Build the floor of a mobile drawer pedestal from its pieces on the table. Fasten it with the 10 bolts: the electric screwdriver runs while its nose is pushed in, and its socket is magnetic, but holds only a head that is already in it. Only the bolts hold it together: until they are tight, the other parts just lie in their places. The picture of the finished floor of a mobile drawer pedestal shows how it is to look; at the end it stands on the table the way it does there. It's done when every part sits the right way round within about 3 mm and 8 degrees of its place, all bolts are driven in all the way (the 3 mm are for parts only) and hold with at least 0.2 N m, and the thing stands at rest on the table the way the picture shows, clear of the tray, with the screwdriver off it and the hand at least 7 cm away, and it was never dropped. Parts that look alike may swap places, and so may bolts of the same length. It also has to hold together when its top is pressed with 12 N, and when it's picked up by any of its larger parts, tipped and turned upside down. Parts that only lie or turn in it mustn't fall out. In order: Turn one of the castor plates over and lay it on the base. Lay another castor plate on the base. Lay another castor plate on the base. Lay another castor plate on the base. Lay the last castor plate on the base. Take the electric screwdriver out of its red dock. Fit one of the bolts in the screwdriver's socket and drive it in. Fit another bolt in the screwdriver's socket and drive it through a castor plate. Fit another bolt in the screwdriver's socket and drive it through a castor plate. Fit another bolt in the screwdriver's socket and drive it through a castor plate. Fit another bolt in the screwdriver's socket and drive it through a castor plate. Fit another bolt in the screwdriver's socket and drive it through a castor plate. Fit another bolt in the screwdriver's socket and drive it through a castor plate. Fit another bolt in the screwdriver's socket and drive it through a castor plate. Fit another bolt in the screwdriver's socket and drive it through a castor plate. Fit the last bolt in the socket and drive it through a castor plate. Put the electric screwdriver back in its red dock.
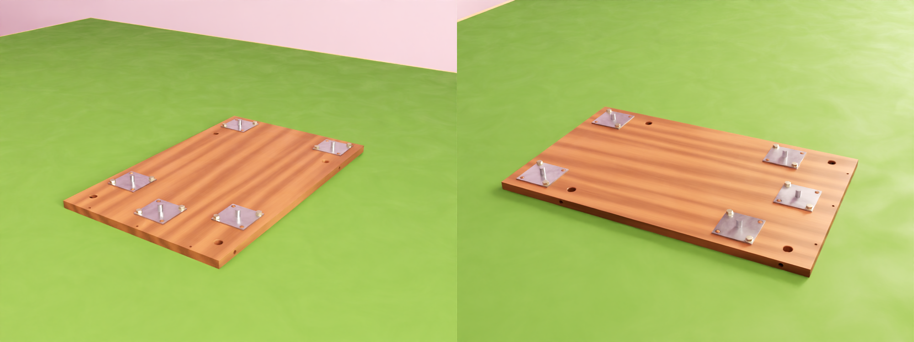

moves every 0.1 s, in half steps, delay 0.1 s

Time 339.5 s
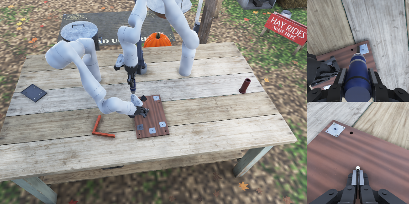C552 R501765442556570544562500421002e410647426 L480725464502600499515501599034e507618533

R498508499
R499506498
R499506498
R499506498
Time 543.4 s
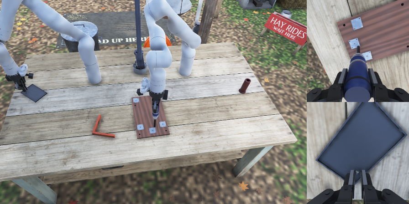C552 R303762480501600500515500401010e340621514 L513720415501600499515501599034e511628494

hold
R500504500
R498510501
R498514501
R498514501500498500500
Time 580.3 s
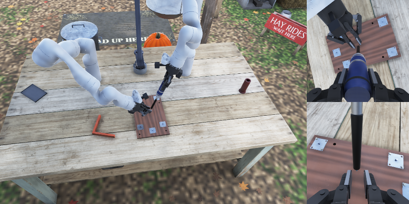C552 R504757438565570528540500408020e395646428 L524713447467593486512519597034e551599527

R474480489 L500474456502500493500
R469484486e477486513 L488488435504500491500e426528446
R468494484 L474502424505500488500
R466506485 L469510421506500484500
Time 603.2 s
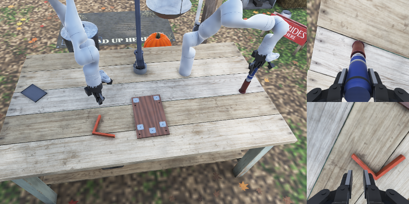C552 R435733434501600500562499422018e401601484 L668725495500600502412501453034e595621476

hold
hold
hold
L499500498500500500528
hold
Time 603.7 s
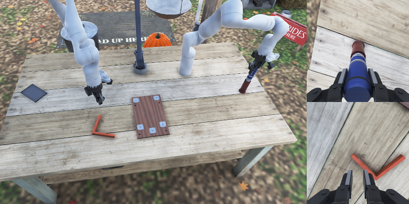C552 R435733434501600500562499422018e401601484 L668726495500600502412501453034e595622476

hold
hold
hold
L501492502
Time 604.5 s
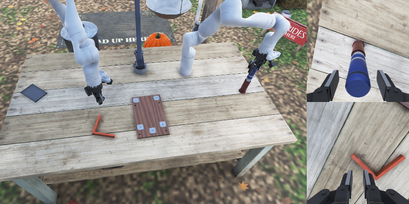C552 R435733434501600500562499422018e401601484 L668723495500600502412501453062e594620477

L501434498500500500500
L500434500
L498436501
L500444500
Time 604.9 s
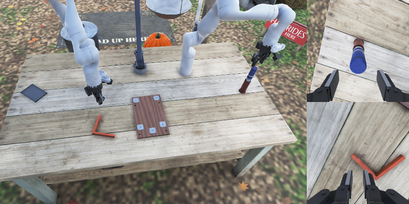C552 R435733434501600500562500422018e401601484 L668708494501600502412502453062e591616482

L502452499
L500466500
L501478502
L500488500
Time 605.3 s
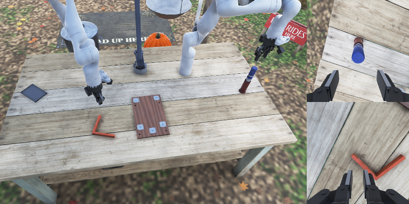C552 R435733434501600500562500422018e401601484 L668697494501600502412501453062e589614485

L500496500
hold
hold
hold
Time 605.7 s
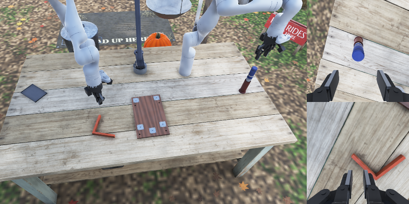C552 R435733434501600500562499422018e401601484 L668696495500600502412501453062e589613486

hold
hold
hold
hold
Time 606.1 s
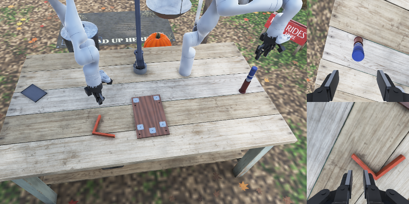C552 R435733434501600500562499422018e401601484 L668696495500600502412501453062e590613486

hold
hold
hold
hold
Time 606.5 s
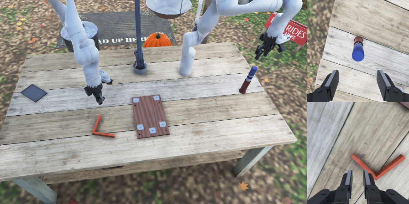C552 R435733434501600500562499422018e401601484 L668696495500600502412501453062e590613486

done
